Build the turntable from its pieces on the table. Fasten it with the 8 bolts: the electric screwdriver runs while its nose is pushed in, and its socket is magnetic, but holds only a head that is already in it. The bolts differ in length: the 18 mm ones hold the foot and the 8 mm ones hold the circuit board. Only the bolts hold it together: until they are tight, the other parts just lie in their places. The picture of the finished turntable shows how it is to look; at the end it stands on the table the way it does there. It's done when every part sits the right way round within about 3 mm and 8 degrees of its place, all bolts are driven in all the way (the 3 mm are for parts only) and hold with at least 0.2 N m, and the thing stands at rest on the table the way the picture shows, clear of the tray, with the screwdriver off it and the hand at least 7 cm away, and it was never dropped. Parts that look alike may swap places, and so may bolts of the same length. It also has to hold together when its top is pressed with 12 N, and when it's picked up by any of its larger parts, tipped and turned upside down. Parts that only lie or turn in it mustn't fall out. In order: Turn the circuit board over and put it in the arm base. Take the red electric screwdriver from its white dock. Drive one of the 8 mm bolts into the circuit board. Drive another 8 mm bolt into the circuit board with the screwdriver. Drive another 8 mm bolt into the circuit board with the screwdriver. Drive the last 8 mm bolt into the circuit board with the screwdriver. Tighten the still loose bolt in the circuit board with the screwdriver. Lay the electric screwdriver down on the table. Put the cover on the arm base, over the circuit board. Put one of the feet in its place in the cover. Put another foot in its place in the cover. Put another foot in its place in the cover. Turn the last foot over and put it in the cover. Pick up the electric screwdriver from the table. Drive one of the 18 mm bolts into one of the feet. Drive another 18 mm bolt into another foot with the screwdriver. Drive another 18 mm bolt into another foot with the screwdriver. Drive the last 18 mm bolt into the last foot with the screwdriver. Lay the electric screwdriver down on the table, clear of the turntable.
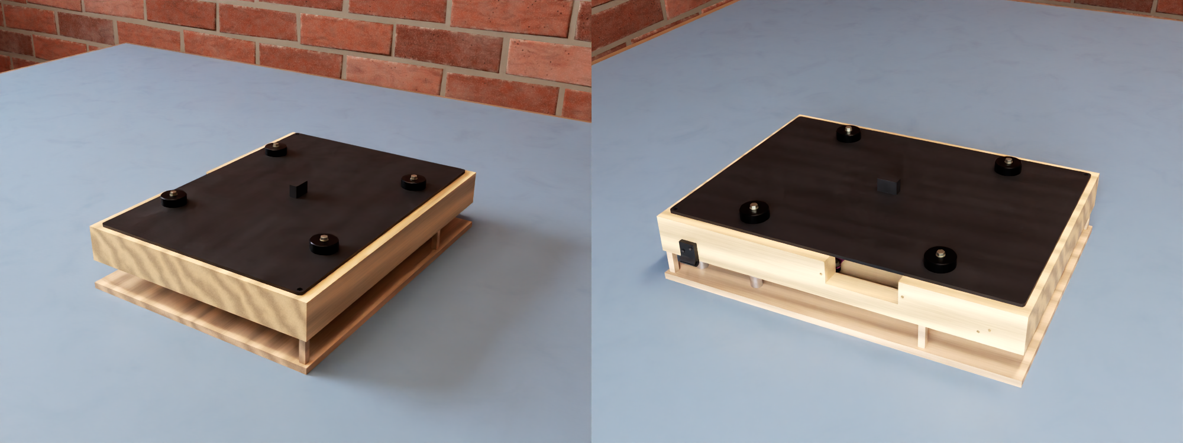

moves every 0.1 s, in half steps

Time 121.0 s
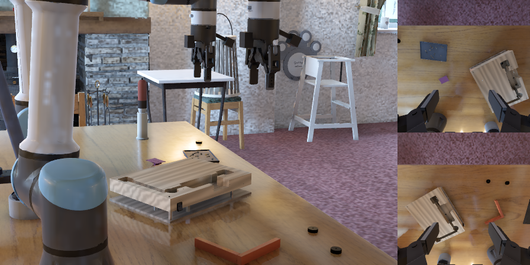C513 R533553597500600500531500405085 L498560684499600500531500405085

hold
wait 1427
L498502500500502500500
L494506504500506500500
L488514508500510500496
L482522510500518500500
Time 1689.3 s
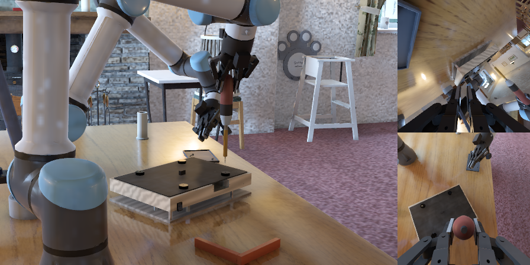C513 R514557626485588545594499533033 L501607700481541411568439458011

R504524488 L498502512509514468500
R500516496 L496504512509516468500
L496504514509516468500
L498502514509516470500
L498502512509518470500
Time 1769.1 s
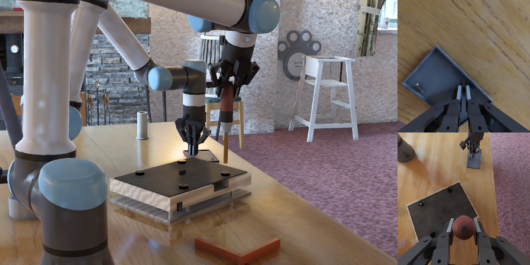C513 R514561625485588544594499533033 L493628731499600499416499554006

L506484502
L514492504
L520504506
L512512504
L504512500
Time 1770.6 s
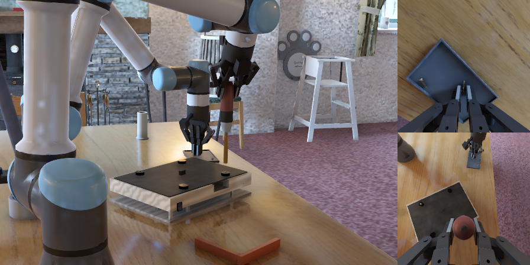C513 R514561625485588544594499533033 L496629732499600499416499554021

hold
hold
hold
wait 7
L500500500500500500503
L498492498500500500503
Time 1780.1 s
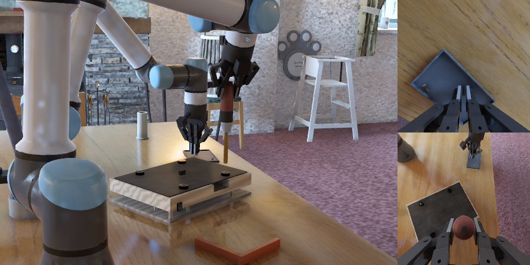C513 R514561625485588544594499533033 L494627729499600499416499554007

L500508500
L500508500
L500508500
L500508498
L500506498
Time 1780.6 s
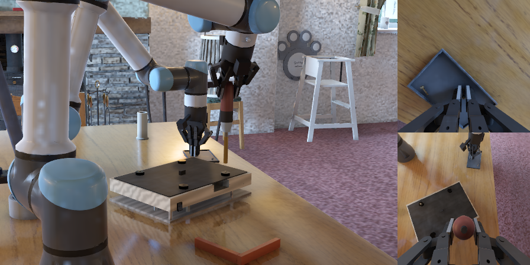C513 R514561625485588544594499533033 L494629729499600500416500554006

L500500500
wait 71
L500502500
hold
hold
L500504500500500500493
hold
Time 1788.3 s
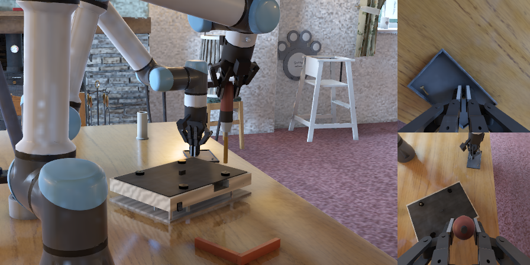C513 R514561625485588544594499533033 L494629729499600500416499554006

hold
hold
R500492500 L500496500
R500480504 L500482500
R496474518 L500468498498496500500
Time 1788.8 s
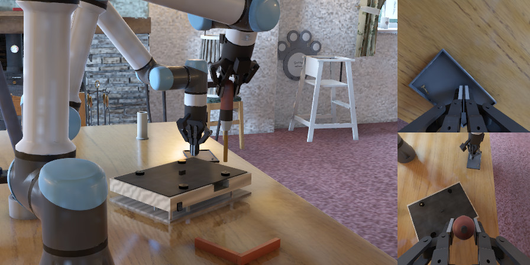C513 R514559625485588544594499533033 L494627729499600499416499554002

R491478540 L502458496494488502500
R485484562 L502462494492480504500
R483486578 L502478490490474504500
R478484586 L504490488488470504500
R478484588 L504494488486466506500
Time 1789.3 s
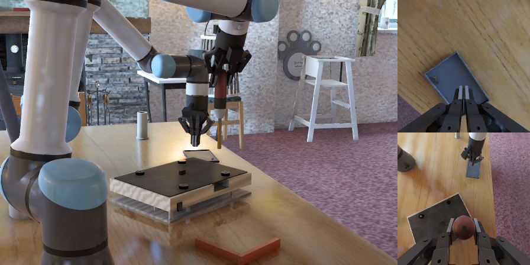C513 R510555643485589544594499533033 L494619727497600492407500536002

R478484590 L504496488486466508500
R478486590 L502496488486468508500
R478484588 L502496488488468508500
R480484586 L504494488488466510500
R481486580 L502496488488466512500
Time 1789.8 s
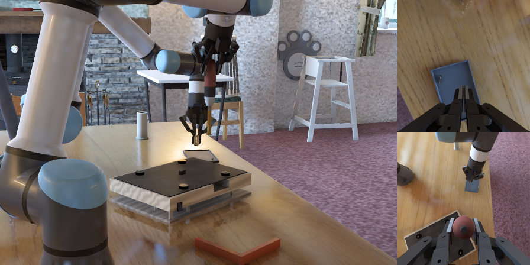C513 R504551667485589544594499533033 L495618723494598479400495504002

R483488568 L502496488488468510500
R489490552 L502496488488468512500
R493492536 L502496488488468514500
R496494522 L502496488488468514500
R498496508502502500500 L504494488488468514500
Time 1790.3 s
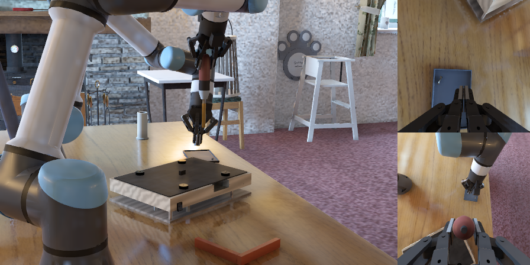C513 R500549680485589544594499533033 L496617720492594466405482474002

R502498500 L504494488488468514500
R502498498 L502496488488470516500
L502496488488470518500
L502496488490470518500
L504494488490470518500
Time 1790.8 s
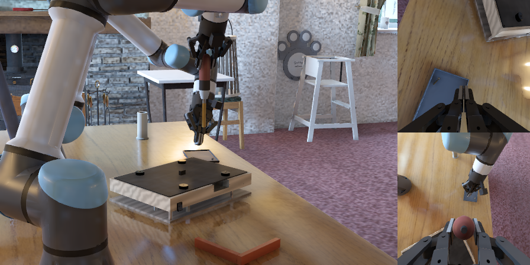C513 R500549680486588545595499532033 L497615716490588454421465451002

L504494488490470520500
L502496488490472520500
L502496488490472520500
L502496488490472522500
L502496488490472524500
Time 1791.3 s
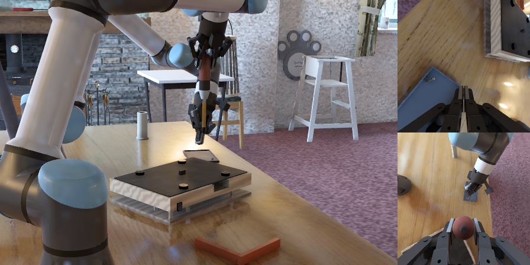C513 R500549680486588545595499532033 L498614713487581443445446436002

L502496488490472524500
L502494488490474524500
L504494488490474524500
L504494488492476524500
L504496488492476526500
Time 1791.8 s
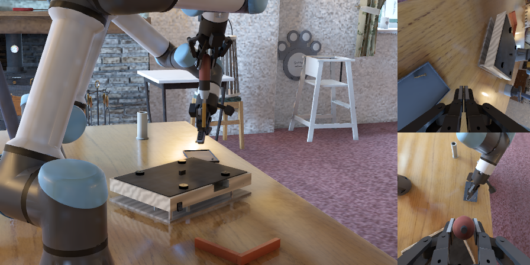C513 R500549680486588545595499532033 L499612710486572432477431431002

L502496488492476526500
L502494488490476526500
L502494490489478528500
L504496488491478528500
L504496488491480528500
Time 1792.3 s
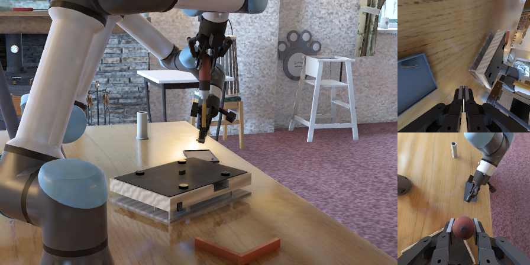C513 R500549680486588545595499532033 L500611707484562424511424436002

L504494488491480530500
L502494488491480530500
L502494488491480530500
L504496488491482530500
L502496490491484532500
